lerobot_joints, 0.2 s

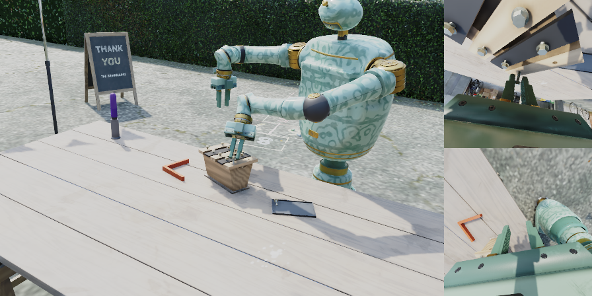R joints 84 66 -74 118 127 -118 -8, 418 -309 236, 0 0 -100, -99 -17 0, 34. L joints 82 1 -95 76 86 -127 167, 558 38 148, 47 44 -76, -71 70 -4, 14. Torso joints 325. Base. Camera 1235 1123 692, -46 -80 -38, -87 48 4
{"right_j1.pos": 83.9, "right_j2.pos": 65.8, "right_j3.pos": -73.7, "right_j4.pos": 118.5, "right_j5.pos": 126.8, "right_j6.pos": -118.3, "right_j7.pos": -8.2, "right_grip.pos": 31, "left_j1.pos": 81.6, "left_j2.pos": 0.8, "left_j3.pos": -94.6, "left_j4.pos": 76.0, "left_j5.pos": 85.8, "left_j6.pos": -127.3, "left_j7.pos": 167.0, "left_grip.pos": 12, "t1.pos": 324.5, "forward.pos": 0.0, "left.pos": 0.0, "turn_left.pos": 0.0}

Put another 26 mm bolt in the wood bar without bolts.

{"right_j1.pos": 83.9, "right_j2.pos": 65.8, "right_j3.pos": -73.7, "right_j4.pos": 118.5, "right_j5.pos": 126.9, "right_j6.pos": -118.3, "right_j7.pos": -8.2, "right_grip.pos": 31, "left_j1.pos": 81.4, "left_j2.pos": 0.8, "left_j3.pos": -94.7, "left_j4.pos": 75.9, "left_j5.pos": 85.5, "left_j6.pos": -127.2, "left_j7.pos": 167.0, "left_grip.pos": 0, "t1.pos": 324.5, "forward.pos": 0.0, "left.pos": 0.0, "turn_left.pos": 0.0}
